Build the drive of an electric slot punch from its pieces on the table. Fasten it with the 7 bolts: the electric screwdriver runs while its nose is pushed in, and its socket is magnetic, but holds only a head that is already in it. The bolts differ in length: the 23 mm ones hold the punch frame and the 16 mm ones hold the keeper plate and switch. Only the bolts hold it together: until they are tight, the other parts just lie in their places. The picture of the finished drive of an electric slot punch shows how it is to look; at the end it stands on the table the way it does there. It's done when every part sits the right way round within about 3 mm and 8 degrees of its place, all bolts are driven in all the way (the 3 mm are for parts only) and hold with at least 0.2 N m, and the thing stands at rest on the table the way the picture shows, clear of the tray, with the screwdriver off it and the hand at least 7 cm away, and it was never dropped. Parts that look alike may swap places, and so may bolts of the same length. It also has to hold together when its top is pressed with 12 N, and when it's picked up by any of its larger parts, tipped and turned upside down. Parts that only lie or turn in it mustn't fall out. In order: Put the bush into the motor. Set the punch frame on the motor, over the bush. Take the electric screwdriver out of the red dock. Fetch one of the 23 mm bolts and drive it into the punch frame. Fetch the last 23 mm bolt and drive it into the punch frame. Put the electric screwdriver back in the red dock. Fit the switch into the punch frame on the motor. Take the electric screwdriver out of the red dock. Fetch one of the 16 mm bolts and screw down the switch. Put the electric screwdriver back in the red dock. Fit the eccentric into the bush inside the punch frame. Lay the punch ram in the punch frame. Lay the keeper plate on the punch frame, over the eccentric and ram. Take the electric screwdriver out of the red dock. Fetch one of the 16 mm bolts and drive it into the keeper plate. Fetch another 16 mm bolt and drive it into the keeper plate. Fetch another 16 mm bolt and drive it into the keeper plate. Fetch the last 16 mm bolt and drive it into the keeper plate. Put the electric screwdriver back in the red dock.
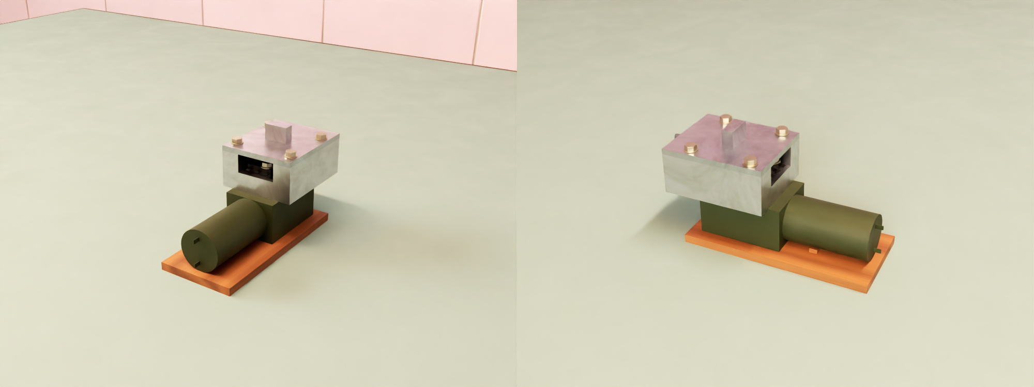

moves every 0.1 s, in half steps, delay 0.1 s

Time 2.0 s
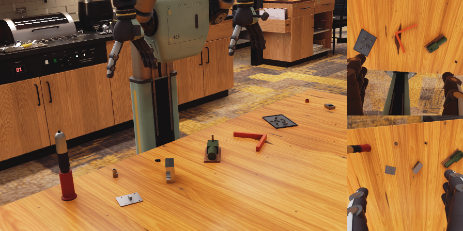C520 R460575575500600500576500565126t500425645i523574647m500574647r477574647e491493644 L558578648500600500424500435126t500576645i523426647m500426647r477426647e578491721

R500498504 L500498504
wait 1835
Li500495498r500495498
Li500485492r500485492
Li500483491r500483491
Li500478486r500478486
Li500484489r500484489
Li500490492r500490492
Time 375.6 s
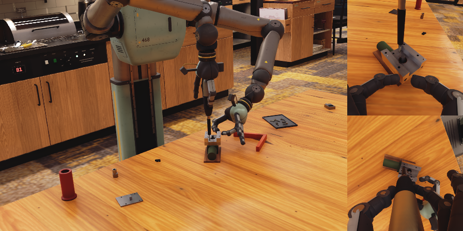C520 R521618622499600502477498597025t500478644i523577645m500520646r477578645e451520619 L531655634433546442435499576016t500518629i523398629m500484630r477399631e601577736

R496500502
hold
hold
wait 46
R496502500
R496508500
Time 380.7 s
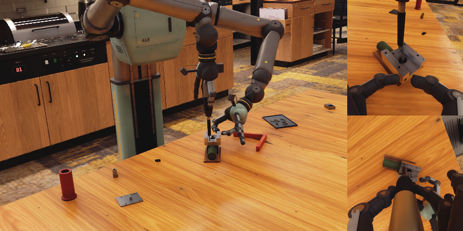C520 R521619622499600502477498597025t500478644i523577645m500520646r477578645e451520620 L531655635433546442435500576016t500518629i523398629m500484630r477399631e601577737

R496510502
R498510501
R496510502
R496510502
R495510503
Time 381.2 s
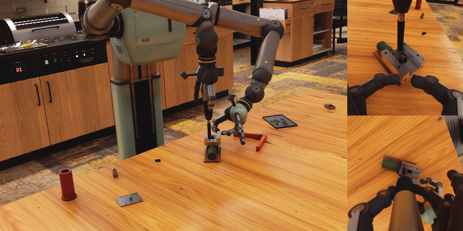C520 R521622622499600502477498597025t500478644i523577645m500520646r477578645e452522619 L531655634433546442435499576016t500518629i523398629m500484630r477399631e601577737

R495512503
R494514501
R496514500501500502500t500527487m500462478
R496514500t500525488m500463479
R494514501
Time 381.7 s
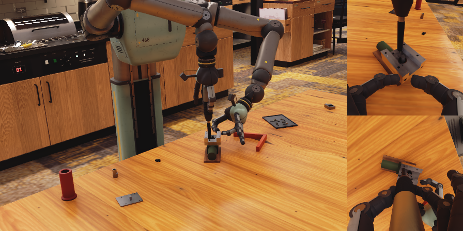C520 R521624622499600502477498597019t500480643i523577645m500517645r477578645e452523619 L531655635433546442435500576016t500518629i523398629m500484630r477399631e601577736

R494514501
R494516501
R494518501
R499500498500500500500
hold
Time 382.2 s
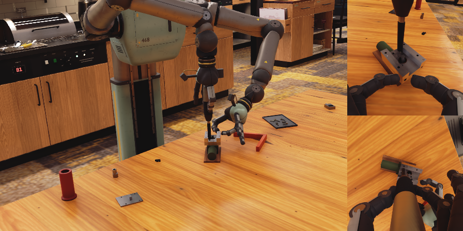C520 R520624622499600502477498597019t500481643i523577645m500517645r477578645e452523619 L531655635433546442435500576016t500518629i523398629m500484630r477399631e601577736

L498498501
R496502502m500462478
hold
hold
hold
R496492500499500498500
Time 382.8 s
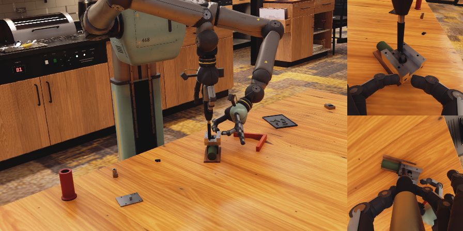C520 R521623622499600502477498597019t500481643i523577645m500517645r477578645e452523619 L531655635433546442435500576016t500518629i523398629m500484630r477399631e601577736

R497480499
R497480499
R498486501
hold
hold
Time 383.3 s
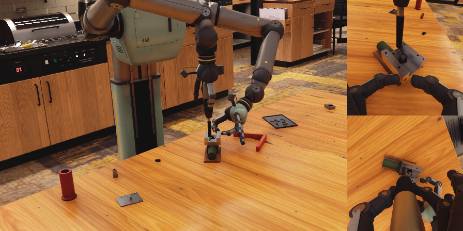C520 R521621622499600502477498597019t500481643i523577645m500517645r477578645e451521619 L531655635433546442435500576016t500518629i523398629m500484630r477399631e601577737

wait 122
Rm500462477
hold
hold
hold
hold
hold
hold
hold
hold
hold
hold
hold
hold
hold
hold
hold
hold
hold
hold
hold
hold
hold
hold
hold
hold
hold
hold
hold
hold
hold
hold
hold
hold
hold
hold
hold
hold
hold
hold
hold
hold
hold
hold
hold
hold
hold
hold
hold
hold
hold
hold
hold
hold
hold
hold
hold
hold
hold
hold
hold
hold
hold
hold
hold
hold
hold
hold
hold
hold
hold
Rt500524489
hold
hold
hold
Rt500525489
hold
hold
hold
hold
hold
hold
hold
hold
hold
hold
hold
hold
hold
hold
hold
hold
hold
hold
hold
hold
hold
hold
hold
hold
hold
hold
hold
hold
hold
hold
hold
hold
hold
hold
hold
hold
hold
hold
hold
hold
hold
hold
hold
hold
hold
hold
hold
hold
hold
Rt500525488
hold
hold
hold
hold
hold
hold
hold
hold
hold
hold
hold
hold
hold
hold
hold
hold
hold
hold
hold
hold
hold
hold
hold
hold
hold
R496496500503500501500 L498498501
L500498500
L504498500
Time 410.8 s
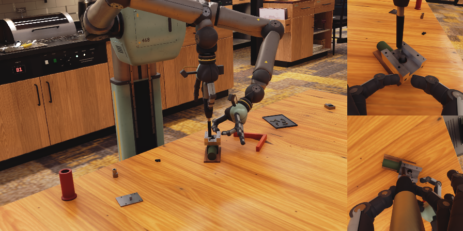C520 R521621622499600503477497597019t500481644i523577645m500517645r477578645e451521619 L531655635433546442435500576016t500518629i523398629m500484630r477399631e601577737

L504498500
L504498500
L504498500
hold
hold
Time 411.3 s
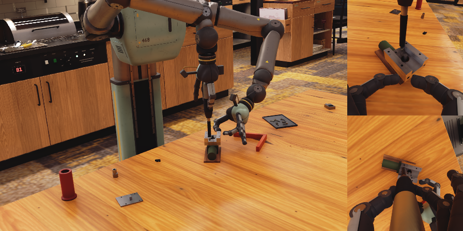C520 R521621622499600503477497597019t500481644i523577645m500517645r477578645e451521619 L532655634433546442435499576016t500518629i523398629m500484630r477399631e601577737

L498498501
hold
hold
hold
hold
hold
hold
hold
hold
hold
hold
hold
hold
hold
hold
hold
hold
hold
hold
hold
hold
hold
hold
hold
hold
hold
hold
Rm500462478
hold
hold
hold
hold
hold
Rm500462477
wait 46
R497496504
R497498504
R496500502
R496504502
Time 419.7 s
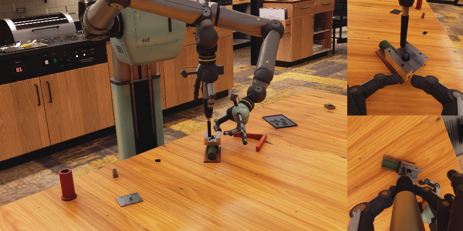C520 R521621622499600503477497597019t500481644i523577645m500517645r477578645e451521619 L533655634433546442435500576016t500518629i523398629m500484630r477399631e601577737

R496504502
R496504502
R498504501
hold
hold
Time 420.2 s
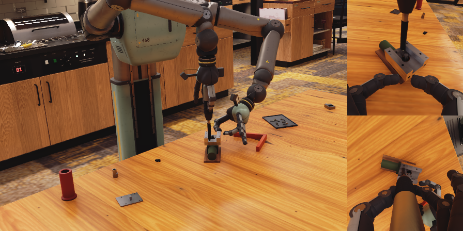C520 R521623622499600503477497597019t500481644i523577645m500517645r477578645e452523619 L533655634433546442435500576016t500518629i523398629m500484630r477399631e601577737

R496496502
hold
hold
hold
hold
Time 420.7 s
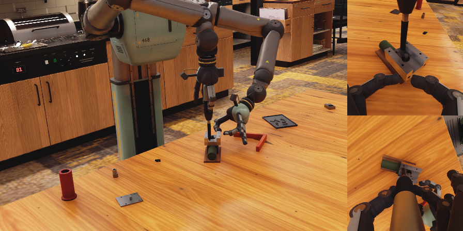C520 R521623622499600503477497597019t500481644i523577645m500517645r477578645e452523619 L533655634433546442435499576016t500518629i523398629m500484630r477399631e601577737

hold
hold
hold
hold
hold
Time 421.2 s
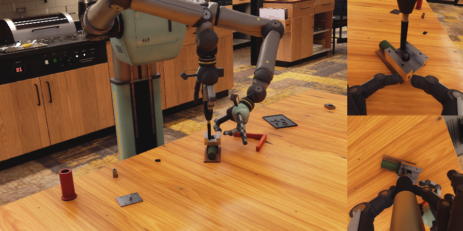C520 R521623622499600503477497597019t500481644i523577645m500517645r477578645e452523619 L533655634433546442435500576016t500518629i523398629m500484630r477399631e601577737

hold
hold
hold
hold
hold
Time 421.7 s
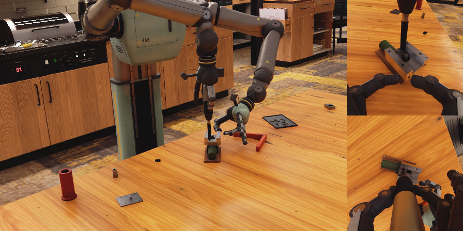C520 R521623622499600503477497597019t500481644i523577645m500517645r477578645e452523619 L533655634433546442435500576016t500518629i523398629m500484630r477399631e601577737

hold
hold
hold
hold
hold
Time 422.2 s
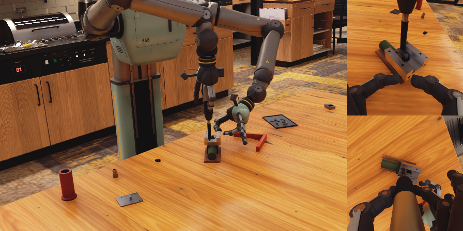C520 R521623622499600503477497597019t500481644i523577645m500517645r477578645e452523619 L533655634433546442435499576016t500518629i523398629m500484630r477399631e601577737

hold
hold
hold
hold
hold
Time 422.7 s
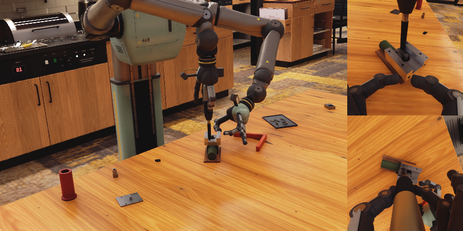C520 R521623622499600503477497597019t500481644i523577645m500517645r477578645e452523619 L533655634433546442435500576016t500518629i523398629m500484630r477399631e601577737

hold
hold
hold
hold
hold
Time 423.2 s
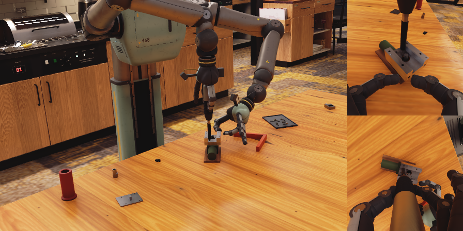C520 R521623622499600503477497597019t500481644i523577645m500517645r477578645e452523619 L533655634433546442435499576016t500518629i523398629m500484630r477399631e601577737

hold
hold
hold
hold
hold
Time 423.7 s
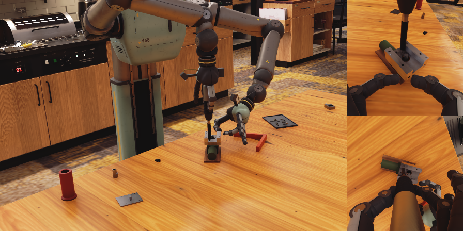C520 R521623622499600503477497597019t500481644i523577645m500517645r477578645e452523619 L533655634433546442435500576016t500518629i523398629m500484630r477399631e601577737

hold
hold
hold
hold
hold
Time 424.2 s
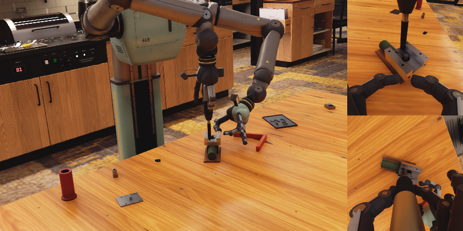C520 R521623622499600503477497597019t500481644i523577645m500517645r477578645e452523619 L533655634433546442435499576016t500518629i523398629m500484630r477399631e601577737

hold
hold
hold
hold
hold
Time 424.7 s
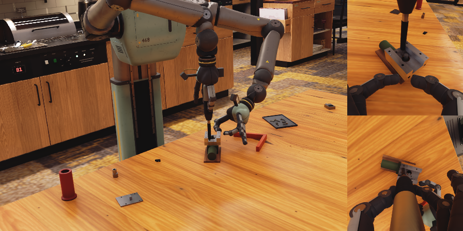C520 R521623622499600503477497597019t500481644i523577645m500517645r477578645e452523619 L533655634433546442435500576016t500518629i523398629m500484630r477399631e601577737

hold
hold
hold
hold
hold
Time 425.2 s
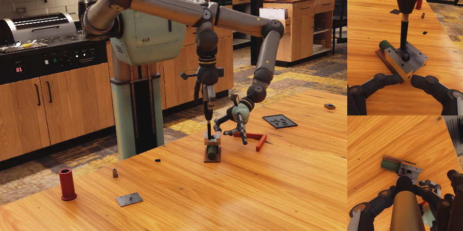C520 R521623622499600503477497597019t500481644i523577645m500517645r477578645e452523619 L533655634433546442435500576016t500518629i523398629m500484630r477399631e601577737

hold
hold
hold
hold
hold
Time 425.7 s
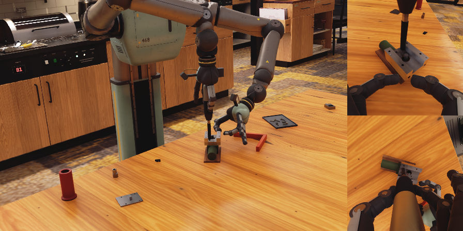C520 R521623622499600503477497597019t500481644i523577645m500517645r477578645e452523619 L533655634433546442435499576016t500518629i523398629m500484630r477399631e601577737

hold
hold
hold
hold
hold
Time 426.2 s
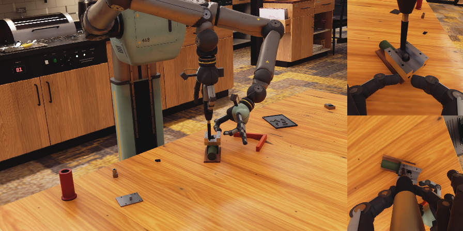C520 R521623622499600503477497597019t500481644i523577645m500517645r477578645e452523619 L533655634433546442435499576016t500518629i523398629m500484630r477399631e601577737

hold
hold
hold
hold
hold
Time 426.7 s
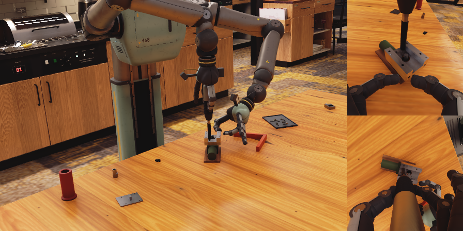C520 R521623622499600503477497597019t500481644i523577645m500517645r477578645e452523619 L533655634433546442435500576016t500518629i523398629m500484630r477399631e601577737

hold
hold
hold
hold
hold
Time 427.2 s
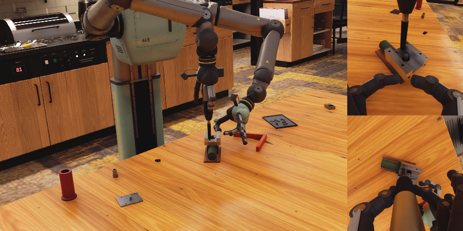C520 R521623622499600503477497597019t500481644i523577645m500517645r477578645e452523619 L533655634433546442435499576016t500518629i523398629m500484630r477399631e601577737

hold
hold
hold
hold
hold
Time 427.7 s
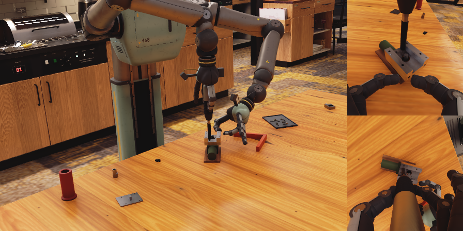C520 R521623622499600503477497597019t500481644i523577645m500517645r477578645e452523619 L533655634433546442435500576016t500518629i523398629m500484630r477399631e601577737

hold
hold
hold
hold
hold
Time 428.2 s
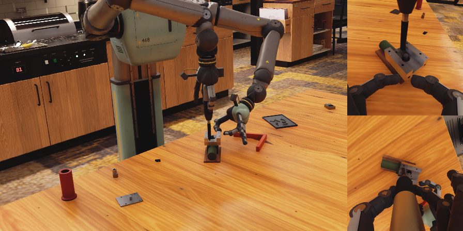C520 R521623622499600503477497597019t500481644i523577645m500517645r477578645e452523619 L533655634433546442435499576016t500518629i523398629m500484630r477399631e601577737

hold
hold
hold
hold
hold
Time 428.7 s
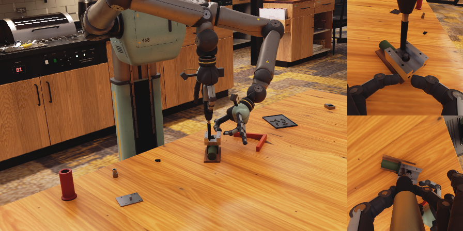C520 R521623622499600503477497597019t500481644i523577645m500517645r477578645e452523619 L533655634433546442435499576016t500518629i523398629m500484630r477399631e601577737

hold
hold
hold
hold
hold
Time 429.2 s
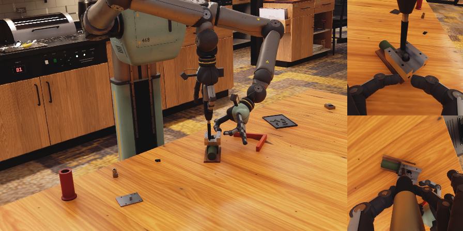C520 R521623622499600503477497597019t500481644i523577645m500517645r477578645e452523619 L533655634433546442435500576016t500518629i523398629m500484630r477399631e601577737

hold
hold
hold
hold
hold
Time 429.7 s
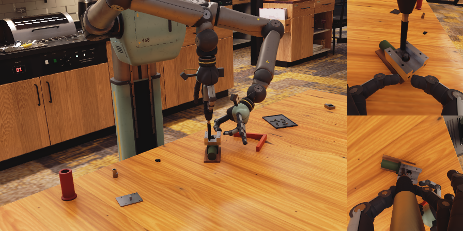C520 R521623622499600503477497597019t500481644i523577645m500517645r477578645e452523619 L533655634433546442435499576016t500518629i523398629m500484630r477399631e601577737

hold
hold
hold
hold
hold
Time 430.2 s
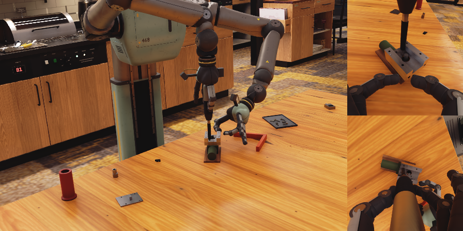C520 R521623622499600503477497597019t500481644i523577645m500517645r477578645e452523619 L533655634433546442435500576016t500518629i523398629m500484630r477399631e601577737

hold
hold
R496502502
R496508502
R496512502
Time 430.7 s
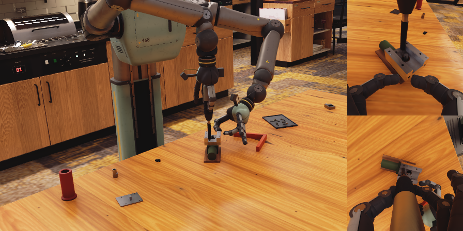C520 R521623622499600503477497597019t500481644i523577645m500517645r477578645e452523619 L533655634433546442435500576016t500518629i523398629m500484630r477399631e601577737

R496514500501500502500
R494514501
R495514503
R495514503
R494516501
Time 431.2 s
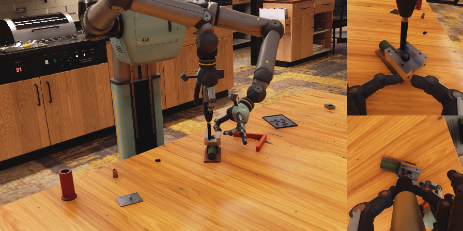C520 R521624622499600503477497597019t500481643i523577645m500517645r477578645e452524618 L533655634433546442435500576016t500518629i523398629m500484630r477399631e601577737

R494518501
Rm500462478
hold
R494518501
hold
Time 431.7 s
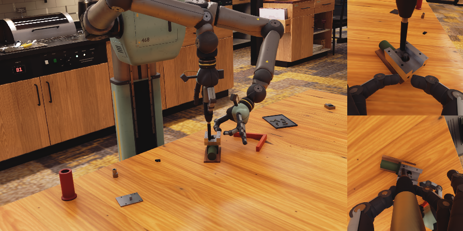C520 R521624622499600503477497597019t500481643i523577645m500517645r477578645e452524618 L533655634433546442435500576016t500518629i523398629m500484630r477399631e601577737

hold
R494518501
hold
R493518503
hold
